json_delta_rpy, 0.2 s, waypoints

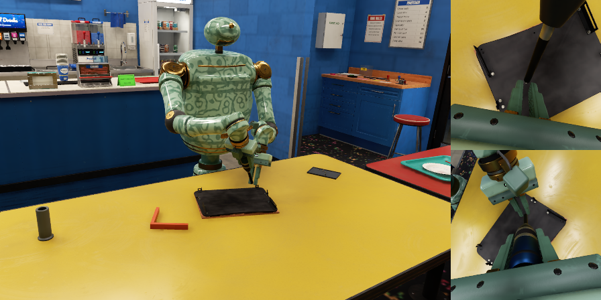R 531 -143 196, -31 47 -83, 88 47 -6, 36. L 478 -66 86, 23 -32 -92, -82 -57 -1, 12. Base. Camera 1611 -907 661, -81 50 -30, 52 85 3

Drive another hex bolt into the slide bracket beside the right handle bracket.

{"right": {"position": {"x": 5.3, "y": -3.7, "z": 10.5}, "grip": 0.00}, "left": {"position": {"x": 0.1, "y": 0.0, "z": 0.7}, "rotation": {"roll": 0.0, "pitch": 0.1, "yaw": 0.4}}, "base": {"forward": 0.0, "left": 0.5, "turn_left": 0.0}}
